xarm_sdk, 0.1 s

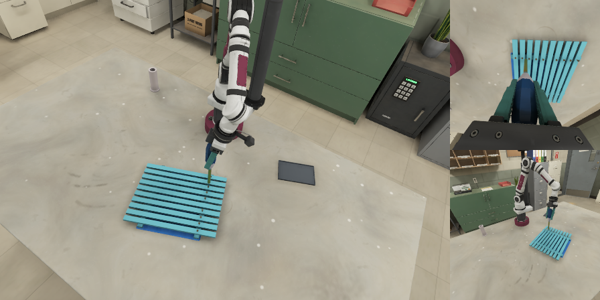R 308 128 166, 8 -24 -97, 94 34 0, 34. Camera 809 435 902, -59 -30 -75, -54 84 9
arm.set_servo_cartesian([307.8, 127.6, 166.0, -179.8, 14.6, 109.8])
arm.set_gripper_position(357)

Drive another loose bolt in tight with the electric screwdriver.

arm.set_servo_cartesian([317.0, 131.8, 165.9, -180.1, 14.6, 109.7])
arm.set_gripper_position(0)
